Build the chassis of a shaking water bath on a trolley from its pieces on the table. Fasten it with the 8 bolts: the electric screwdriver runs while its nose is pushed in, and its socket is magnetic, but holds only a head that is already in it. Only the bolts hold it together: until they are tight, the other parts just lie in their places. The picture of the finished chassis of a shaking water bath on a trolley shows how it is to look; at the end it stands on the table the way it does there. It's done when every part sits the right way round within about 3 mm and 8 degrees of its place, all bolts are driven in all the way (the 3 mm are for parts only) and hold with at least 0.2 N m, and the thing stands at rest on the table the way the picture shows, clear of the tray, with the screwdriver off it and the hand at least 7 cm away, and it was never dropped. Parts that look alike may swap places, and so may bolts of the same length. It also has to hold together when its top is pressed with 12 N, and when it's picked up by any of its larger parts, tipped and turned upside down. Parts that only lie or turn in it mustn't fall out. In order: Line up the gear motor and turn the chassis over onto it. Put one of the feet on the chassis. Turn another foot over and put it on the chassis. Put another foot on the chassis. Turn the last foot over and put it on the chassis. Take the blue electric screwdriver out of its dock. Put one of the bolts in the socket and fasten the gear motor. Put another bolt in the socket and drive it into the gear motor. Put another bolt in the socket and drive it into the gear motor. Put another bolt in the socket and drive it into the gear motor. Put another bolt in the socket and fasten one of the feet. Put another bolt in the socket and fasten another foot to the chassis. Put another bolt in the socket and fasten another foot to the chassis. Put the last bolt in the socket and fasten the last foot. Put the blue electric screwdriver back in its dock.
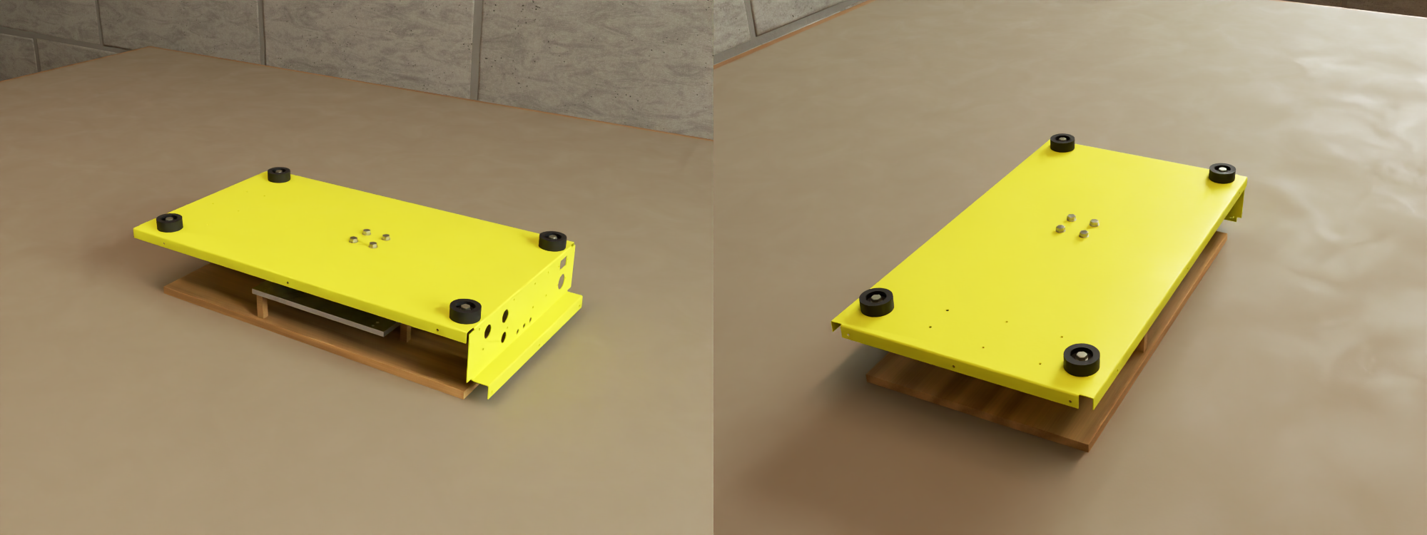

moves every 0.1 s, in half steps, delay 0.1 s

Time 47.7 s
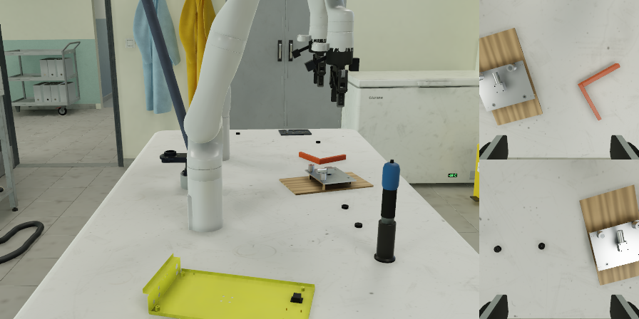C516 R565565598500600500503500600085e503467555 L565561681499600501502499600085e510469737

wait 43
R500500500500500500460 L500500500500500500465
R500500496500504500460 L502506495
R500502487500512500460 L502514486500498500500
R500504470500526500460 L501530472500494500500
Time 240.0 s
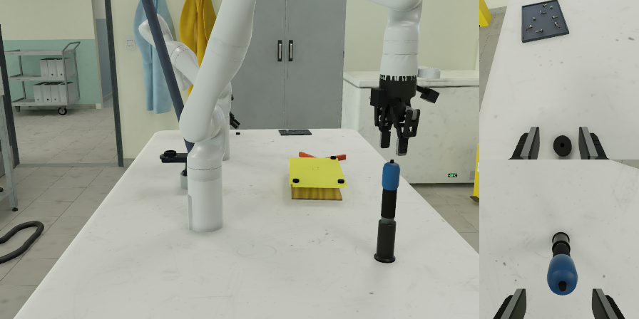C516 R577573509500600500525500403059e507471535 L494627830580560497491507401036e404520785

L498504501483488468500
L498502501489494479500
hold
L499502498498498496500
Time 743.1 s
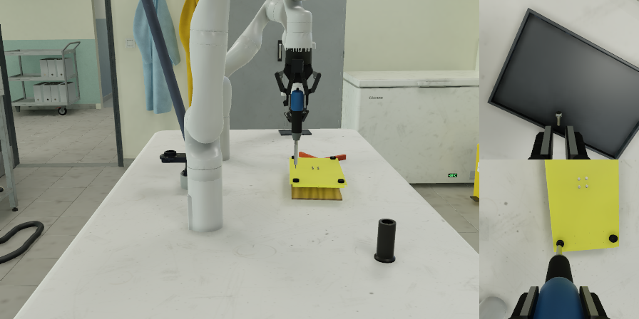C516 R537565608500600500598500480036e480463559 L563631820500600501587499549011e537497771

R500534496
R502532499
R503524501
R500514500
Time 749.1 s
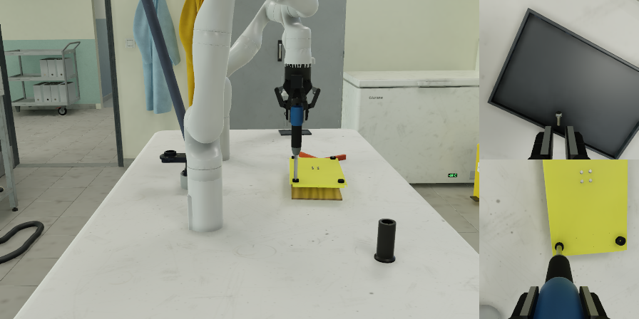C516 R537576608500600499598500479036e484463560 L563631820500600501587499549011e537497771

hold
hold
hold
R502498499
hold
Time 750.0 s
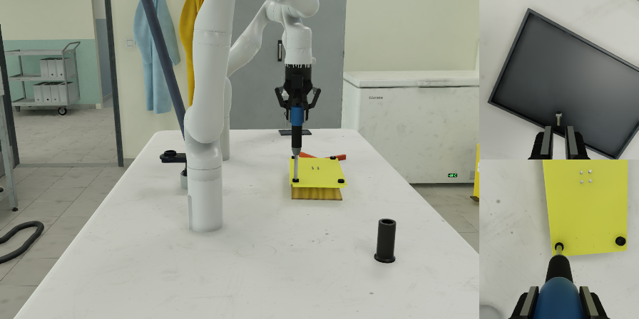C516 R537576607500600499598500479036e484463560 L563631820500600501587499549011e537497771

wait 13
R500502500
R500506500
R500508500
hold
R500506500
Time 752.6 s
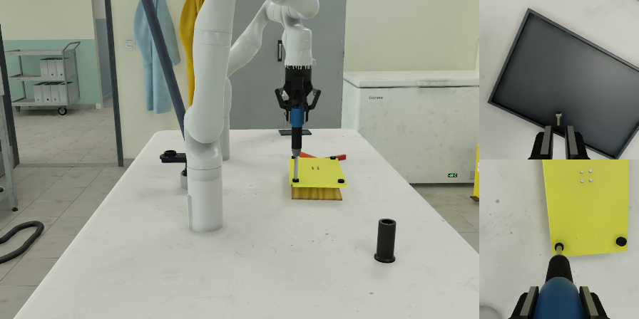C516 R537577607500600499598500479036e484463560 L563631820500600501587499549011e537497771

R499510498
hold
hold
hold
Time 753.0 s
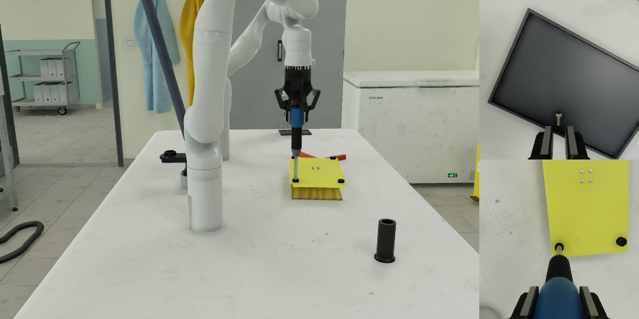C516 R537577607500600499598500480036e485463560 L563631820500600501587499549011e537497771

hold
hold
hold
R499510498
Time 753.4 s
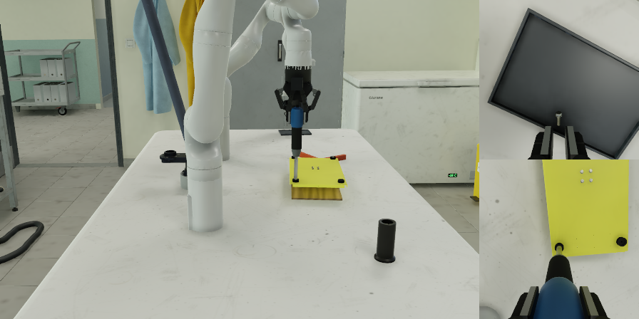C516 R537577607500600499598500479036e485463560 L563631820500600501587499549011e537497771

hold
hold
hold
hold
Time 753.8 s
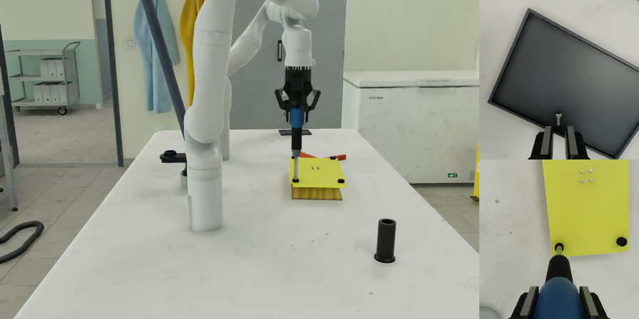C516 R537577607500600499598500480036e485463560 L563631820500600501587499549011e537497771

R497510499
hold
hold
R499510498
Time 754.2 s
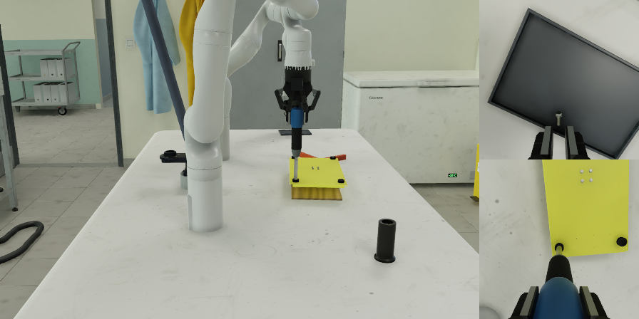C516 R537577607500600499598500479036e485463560 L563631820500600501587499549011e537497771

hold
hold
hold
hold
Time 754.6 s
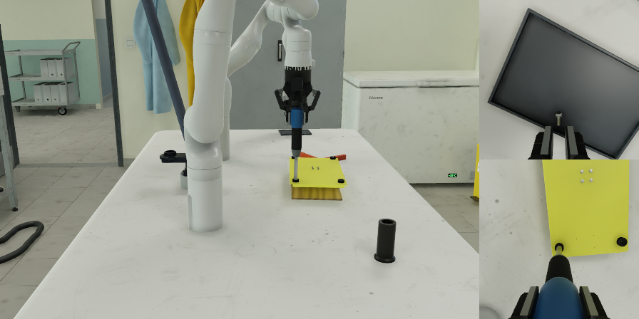C516 R537577607500600499598500480036e485463560 L563631820500600501587499549011e537497771

hold
hold
hold
hold
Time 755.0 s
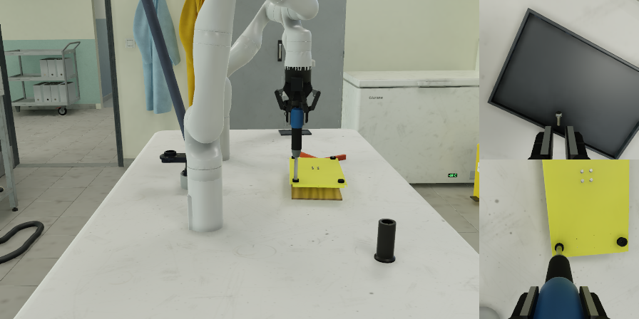C516 R537578607500600499598500480036e485463560 L563631820500600501587499549011e537497771

hold
hold
hold
hold
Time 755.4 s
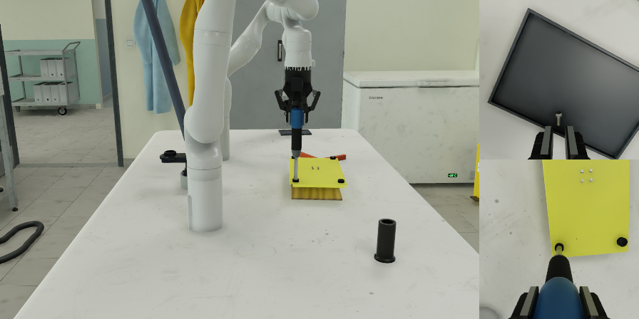C516 R537578607500600499598500480036e485463560 L563631820500600501587499549011e537497771

R499508498
R499510498
hold
hold
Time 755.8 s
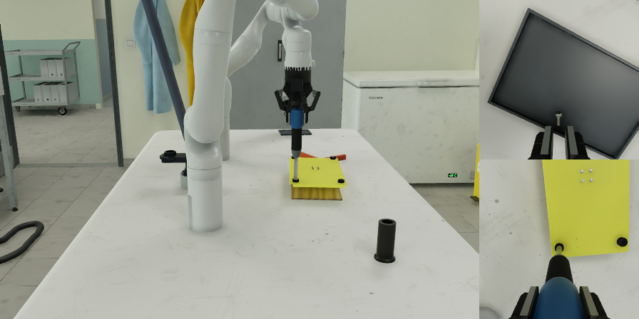C516 R537578607500600499598500480036e485463560 L563631820500600501587499549011e537497771

hold
hold
hold
hold
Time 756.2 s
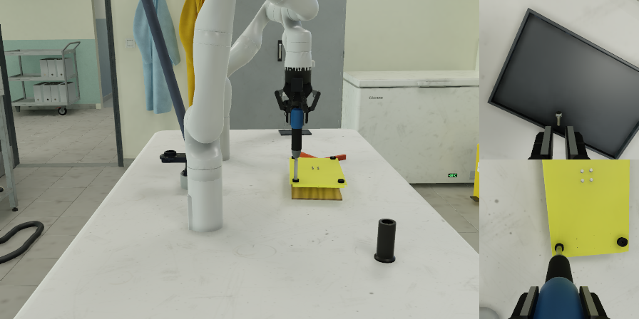C516 R537578607500600499598500480036e485463560 L563631820500600501587499549011e537497771

hold
hold
hold
hold
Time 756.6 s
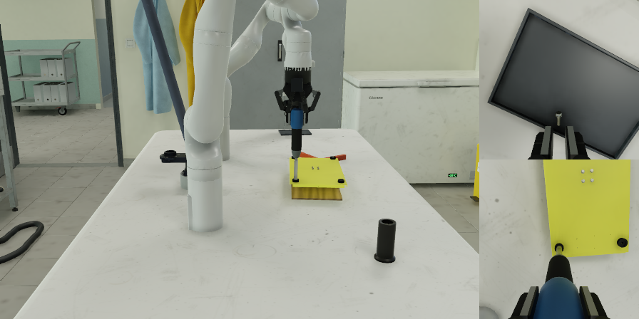C516 R537578607500600499598500480036e485463560 L563631820500600501587499549011e537497771

hold
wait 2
R499510498
hold
hold
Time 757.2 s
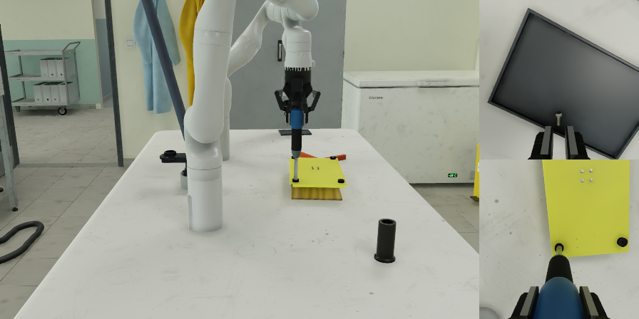C516 R537578607500600499598500480036e485463560 L563631820500600501587499549011e537497771

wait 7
L498500501
L497502504
L495506507
L493510513500502500500
L493512513
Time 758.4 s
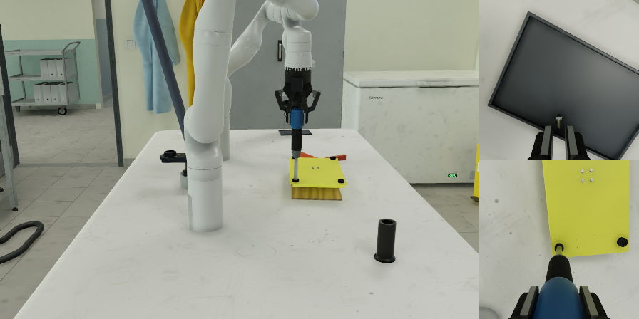C516 R537578607500600499598500480036e485463560 L562631821500600501587499549011e536498772

L494512510
L497510506
L499508503
L503506501
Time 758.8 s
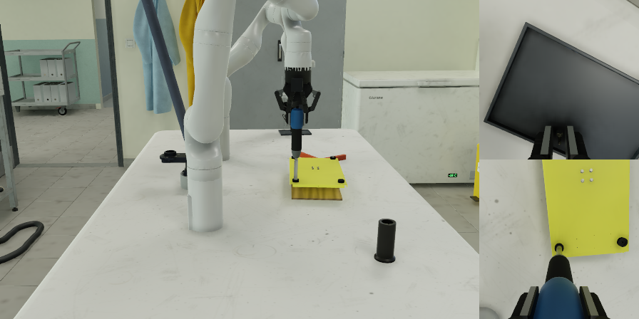C516 R537578607500600499598500480036e485463560 L561634823500600501587499549011e537499774

L502506499
hold
L500502500
L500502500500500500494
L500502500500500500494
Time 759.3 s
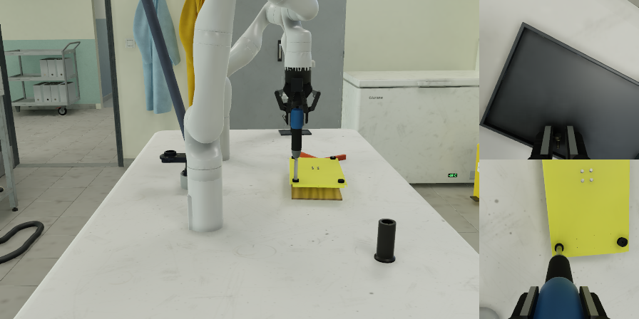C516 R537578607500600499598500480036e485463560 L561634823500600501587499548011e537499774

L500502500500500500494
hold
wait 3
L501500502
L503500505
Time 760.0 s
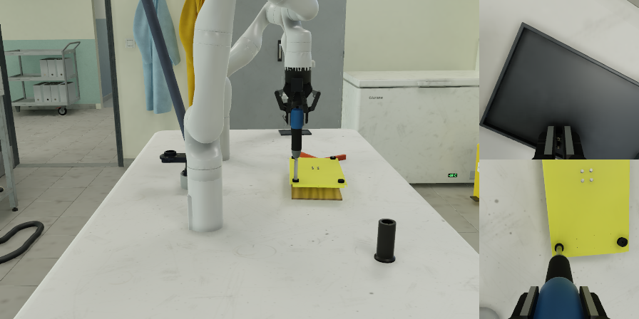C516 R537578607500600499598500480036e485463560 L561634823500600501587499548006e537499774

L506498511
R499508498 L506498512
L506500512
L505502509
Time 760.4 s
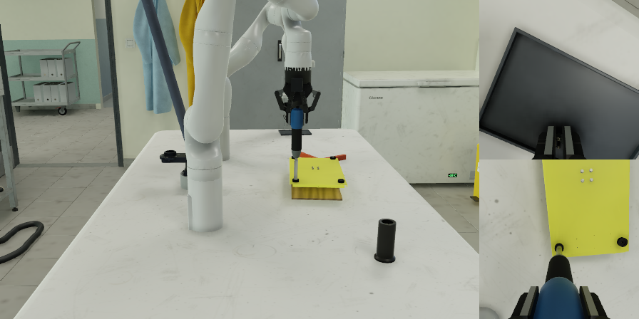C516 R537578607500600500598500480036e485463560 L562634825500600501587499548006e537501775

L504502507
hold
hold
R499510498 L500502500500500500505
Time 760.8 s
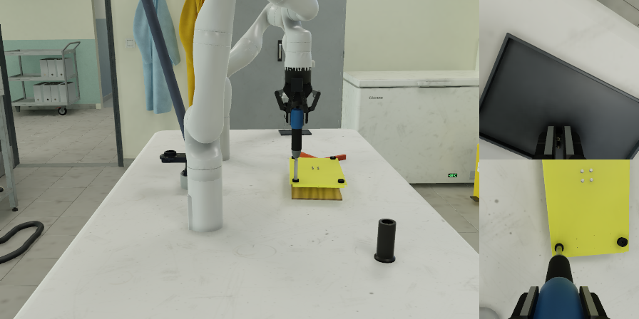C516 R537578607500600500598500480036e485463560 L563634826500600501587499549006e538501776

hold
hold
hold
L502502499
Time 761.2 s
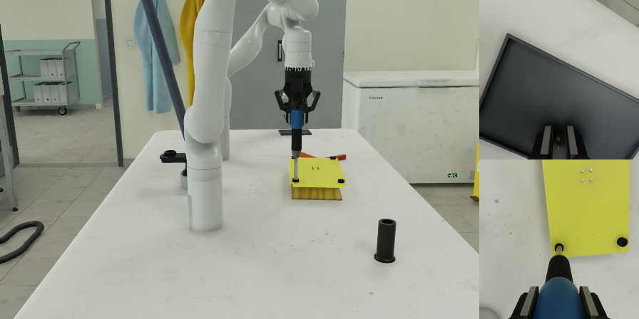C516 R537578607500600500598500480036e485463560 L563634826500600501587499549011e538501776

hold
L502500499
L500496500
L499490498500500500496
L500482496502500499497
L503480492
L507484487
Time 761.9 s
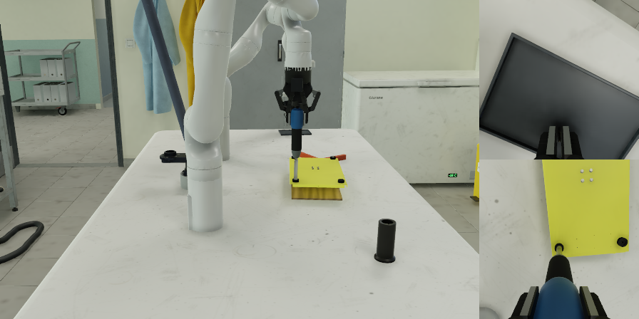C516 R537578607500600499598500480036e485463560 L563631825501600502587499548007e537499774

L509490486
L508494489
L504500495
L502504499
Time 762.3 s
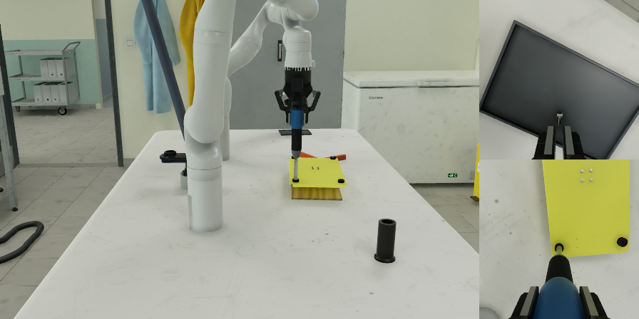C516 R537578607500600499598500480036e485463560 L564630823500600502587499549007e537498772

L502506499
hold
hold
hold
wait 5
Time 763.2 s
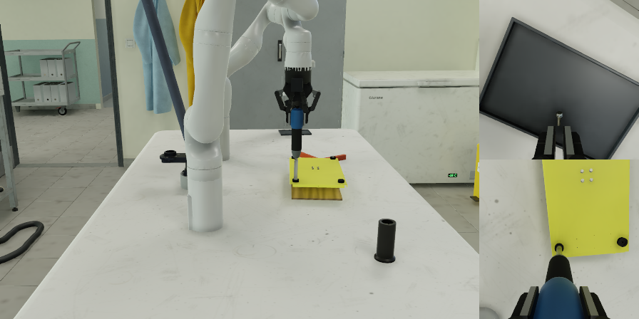C516 R537578607500600500598500479036e485463560 L565631823500600502587499548007e538499772

hold
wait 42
L500502500
L500504500
L499510498
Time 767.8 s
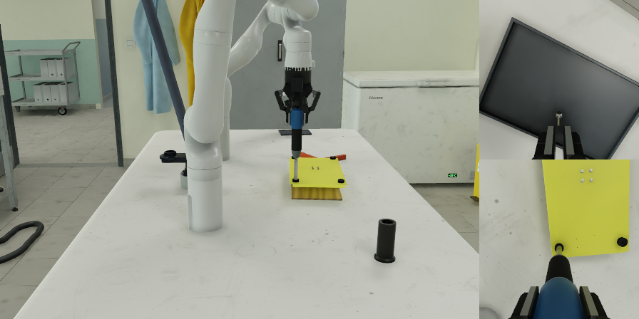C516 R537578607500600500598500479036e485463560 L565631823500600502587499548007e538499772

L499512498
L499514498
R499508498 L500510500
L498508501
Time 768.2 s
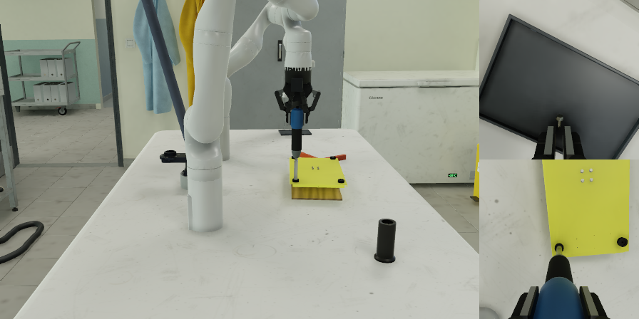C516 R537578607500600500598500479036e485463560 L564633823500600502587499549007e538500773

L497502504
L496502505
L497502504
L499504503
